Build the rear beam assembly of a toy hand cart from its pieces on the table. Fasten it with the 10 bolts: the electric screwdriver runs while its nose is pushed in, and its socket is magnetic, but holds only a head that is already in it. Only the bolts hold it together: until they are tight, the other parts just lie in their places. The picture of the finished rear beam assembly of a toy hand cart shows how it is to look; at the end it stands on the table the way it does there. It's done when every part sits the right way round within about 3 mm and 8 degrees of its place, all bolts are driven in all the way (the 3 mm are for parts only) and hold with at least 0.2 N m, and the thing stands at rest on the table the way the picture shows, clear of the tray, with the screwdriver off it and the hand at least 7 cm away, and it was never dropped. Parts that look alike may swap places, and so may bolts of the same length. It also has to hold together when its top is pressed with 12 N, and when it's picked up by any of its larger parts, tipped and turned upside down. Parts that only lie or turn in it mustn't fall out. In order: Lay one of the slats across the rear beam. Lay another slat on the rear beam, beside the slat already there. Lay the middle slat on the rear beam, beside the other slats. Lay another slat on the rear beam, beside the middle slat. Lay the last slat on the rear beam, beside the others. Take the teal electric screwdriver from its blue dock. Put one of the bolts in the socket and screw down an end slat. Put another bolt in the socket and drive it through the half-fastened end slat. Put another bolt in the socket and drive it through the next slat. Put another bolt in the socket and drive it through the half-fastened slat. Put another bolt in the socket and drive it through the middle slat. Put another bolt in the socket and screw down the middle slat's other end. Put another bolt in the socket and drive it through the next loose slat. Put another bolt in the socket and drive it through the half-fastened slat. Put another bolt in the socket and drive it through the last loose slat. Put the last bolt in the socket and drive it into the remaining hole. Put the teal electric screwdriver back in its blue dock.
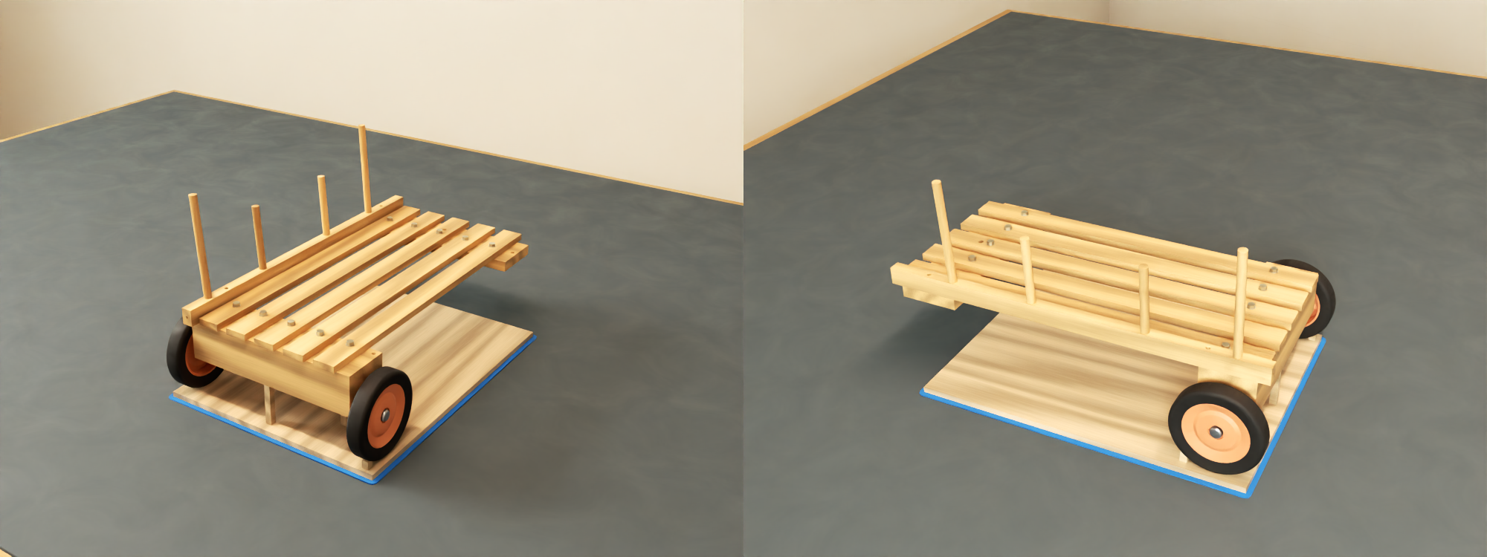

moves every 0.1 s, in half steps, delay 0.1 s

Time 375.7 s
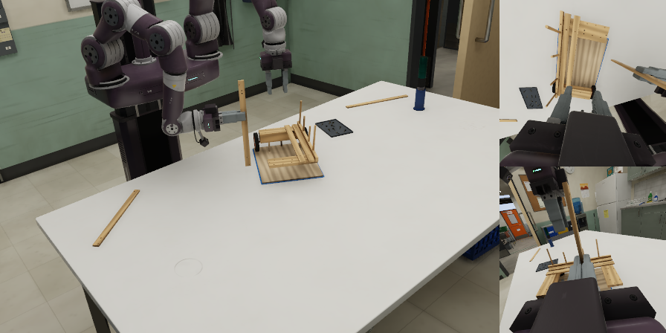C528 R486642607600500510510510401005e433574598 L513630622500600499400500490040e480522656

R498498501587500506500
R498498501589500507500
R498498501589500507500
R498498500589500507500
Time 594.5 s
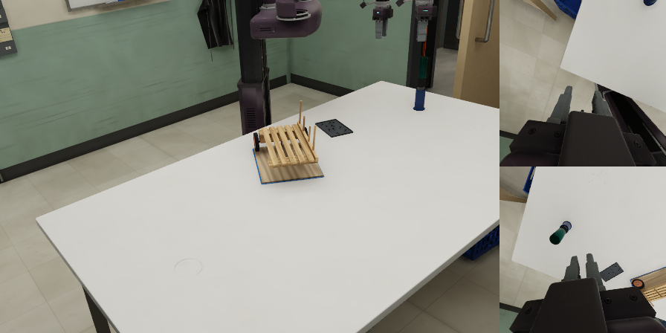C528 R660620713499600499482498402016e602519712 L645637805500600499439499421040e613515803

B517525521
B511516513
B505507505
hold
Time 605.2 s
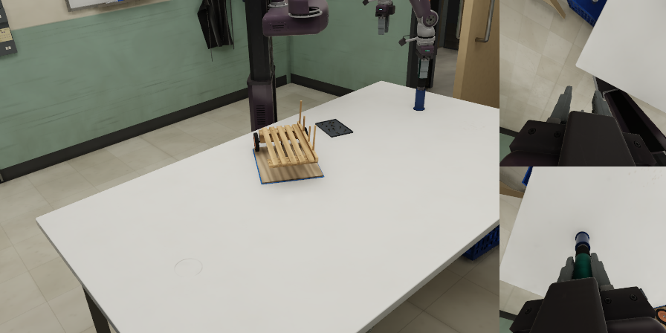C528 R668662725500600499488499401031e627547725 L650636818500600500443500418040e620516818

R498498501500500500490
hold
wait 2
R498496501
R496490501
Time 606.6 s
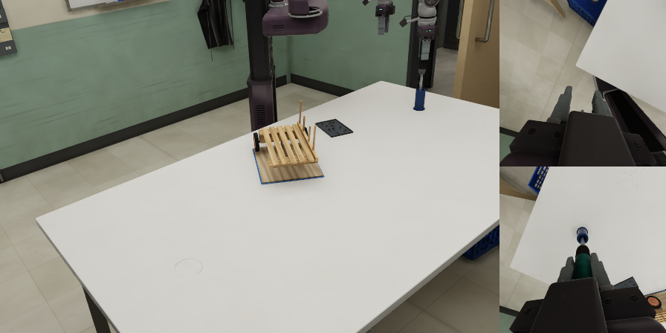C528 R667641726500600499488499401031e622532726 L650636818500600500443500418040e620516818

R498460500
R499474498
R499486498
hold
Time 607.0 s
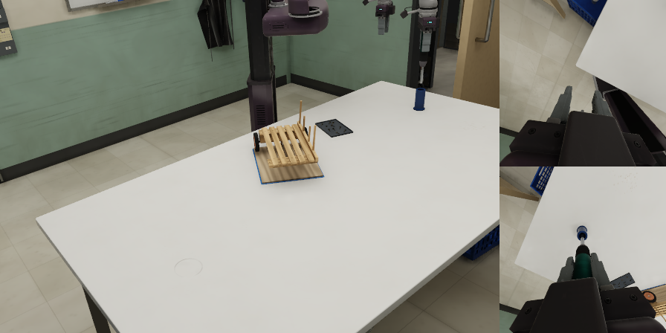C528 R667634725500600499488499401031e620526726 L650636818500600500443500418040e620516818

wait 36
L498500500
R492492498 L498508500
R482488496 L498520500
R469478491 L496538499
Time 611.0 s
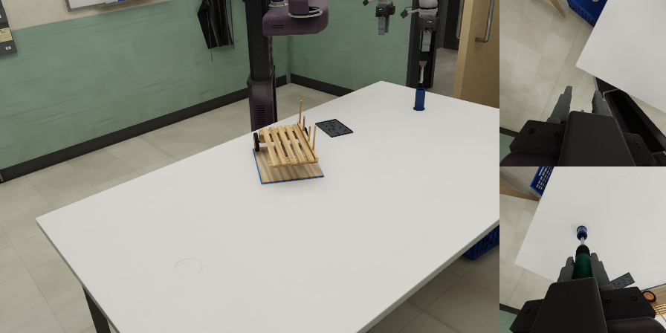C528 R667634725500600499488499401031e619526725 L650637818500600500443500418040e621516818

R458470486 L496554499
R445460483 L499572498
R430456481502502500500 L500588498
R423450478 L500586498500500498500
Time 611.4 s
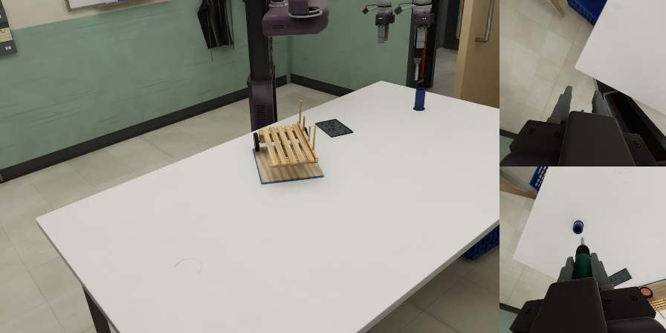C528 R659629723500600499488499401031e614517724 L650649818500600500443500418040e626526818

R419448477 L500570500
R419448477 L498550501
R423450480 L498532501
R432454482 L498516501
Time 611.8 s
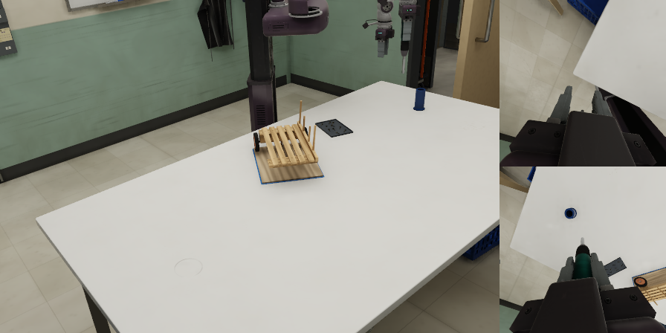C528 R643619718501600500487500401031e603504721 L650664818500600500443500417040e632540818

R444460485
R460470488
R473480492
R484490496
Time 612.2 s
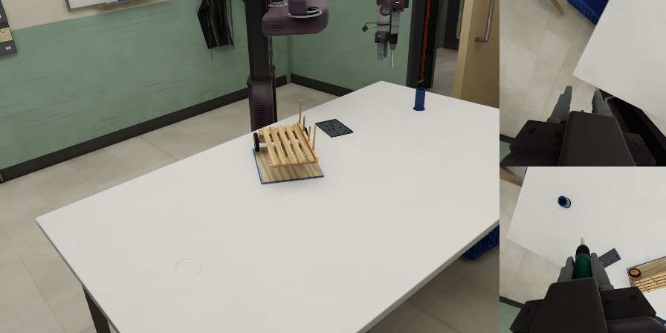C528 R632611715501600500487500401031e592496720 L650667818500600500443500418040e633542818

hold
hold
L498498500
hold
hold
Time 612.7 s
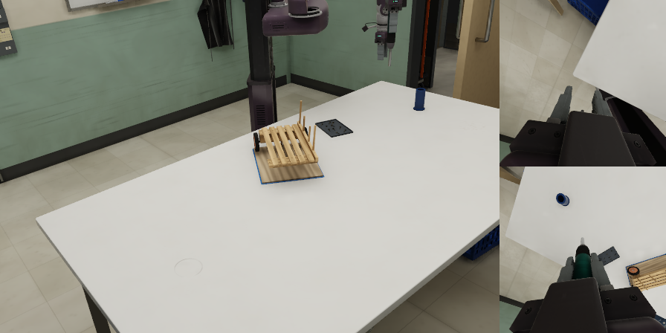C528 R630610714500600500487500401031e591495719 L650667818501600500443500418040e633542818

B500499499
B497495496
B493488491
B488479485
B483471478
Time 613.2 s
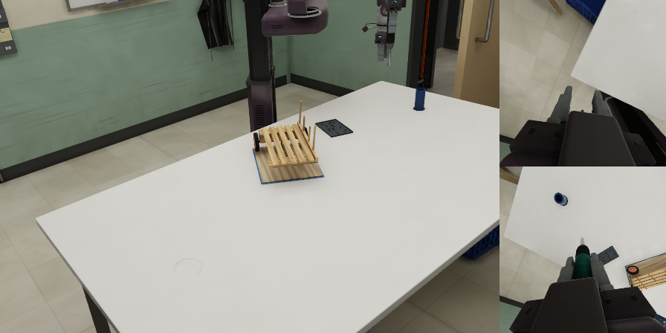C528 R629610712500600500486500401031e589495717 L650667815500600500442500418040e631542815

B479464472
B475457468
B472452464
B469447460
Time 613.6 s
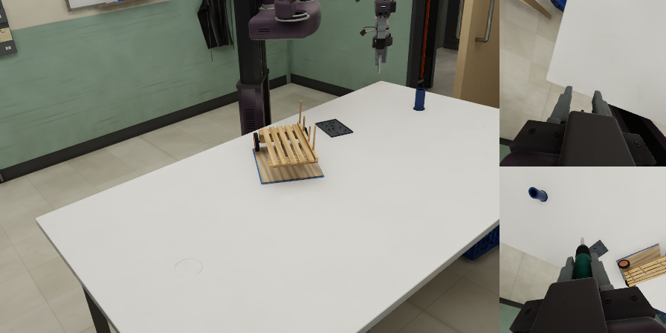C528 R612610691500600500478500402031e573495700 L642667793500600500436500423040e624541794

B466443456
B464441454
B463440453
B463438452
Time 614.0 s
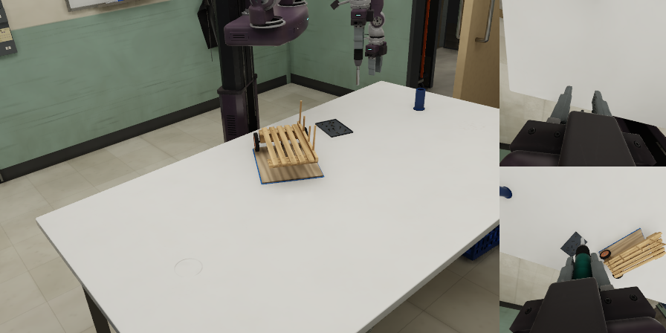C528 R584610662500600500467500406031e546495675 L626667759500600500427500431040e608542763

B463439453
B464440454
B466444456
B468447459
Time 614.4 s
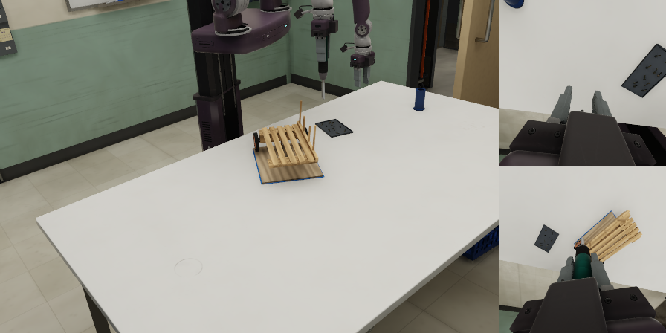C528 R548610634500600500454500411031e513495652 L603667724500600500418500442040e586542730

B471452463
B475457467
B479464472
B483470478
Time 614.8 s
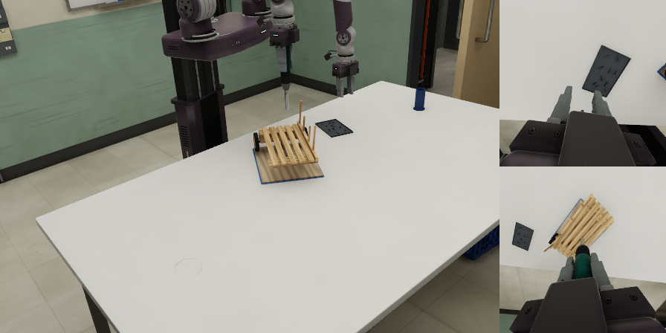C528 R517610615500600500444500417031e485495637 L582666699501600500412501452040e566542707

B487477483
B492486489
hold
hold
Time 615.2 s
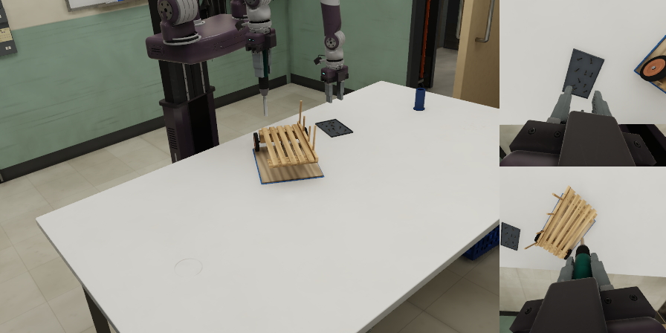C528 R501610607500600500440500420031e471495631 L570666687501600500410501456040e555542697

hold
hold
hold
hold
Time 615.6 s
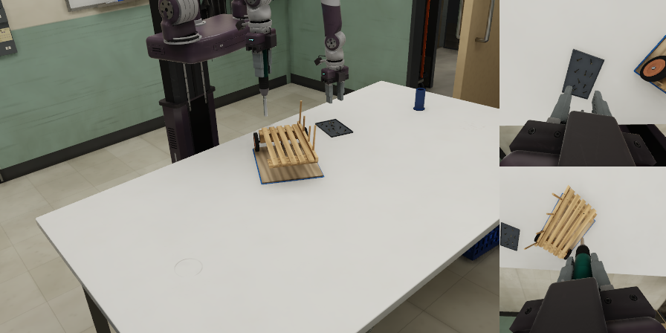C528 R502610608500600500440500420031e470495631 L571667688500600500410500456040e555542696

hold
hold
hold
hold
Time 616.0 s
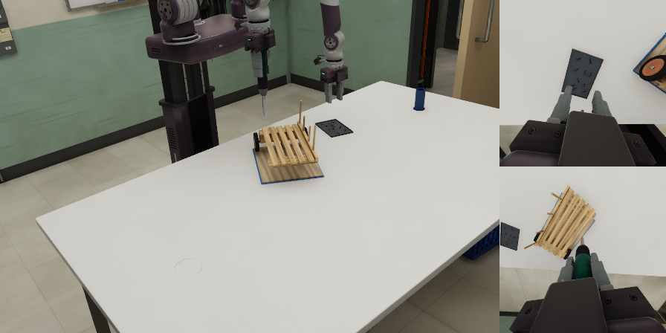C528 R502610607500600500440500420031e470495631 L571667687500600500410500456040e555542696

hold
hold
hold
hold
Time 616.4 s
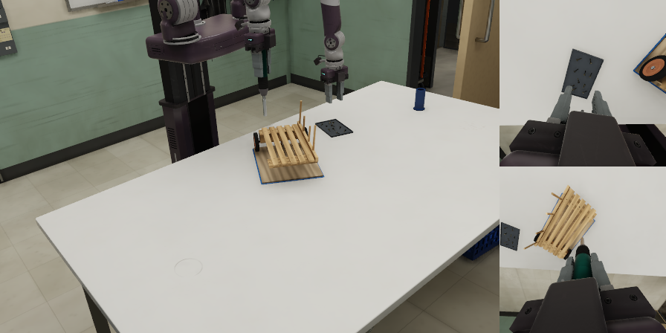C528 R502610607500600500440500420031e470495631 L571667687500600500410500456040e555542696

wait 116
L498506500
L499516496500500500496
L502532490
L503546488500500500496
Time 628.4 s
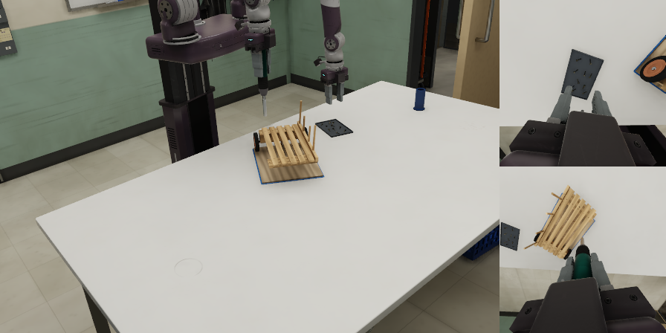C528 R502610608500600500440500420031e470495631 L571668687500600500410500456036e555543696

L501558486
L501566486499500498496
L500566490
L499558494498500500496
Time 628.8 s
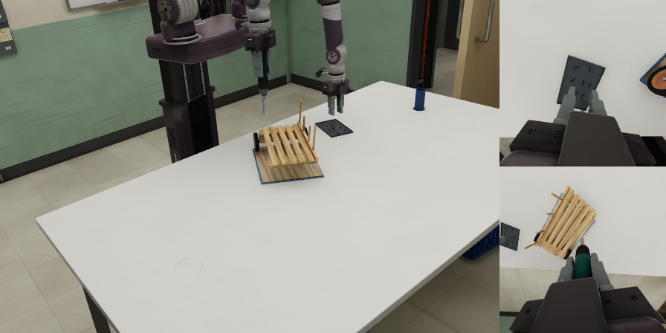C528 R502610607500600500440500420031e470495631 L572680684500600500410500456028e557555693

L499544496
L499530498500500498496
L498516500500500498500
L498506500500500500496
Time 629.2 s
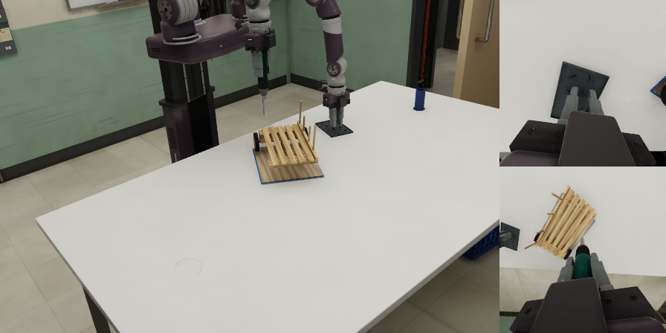C528 R502610608500600500440500420031e470495631 L572691683500600500410500456020e557566692

L500502502
L500500502498500500496
hold
L500496502500500498497
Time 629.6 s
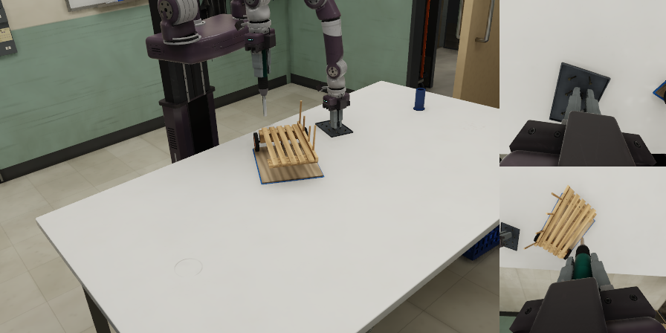C528 R502610607500600500440500420031e470495631 L572692683500600500410500456012e557567692

hold
L498498500500500500500
hold
hold
